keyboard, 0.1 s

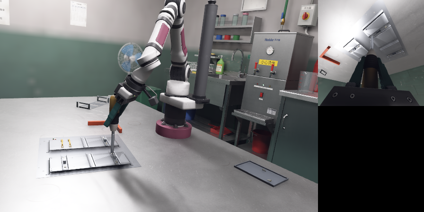R -139 249 792, -46 87 18, -35 1 -94, 33. Camera 376, 2 22 98, 100 -10 0

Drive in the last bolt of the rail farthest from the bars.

> f1 x33
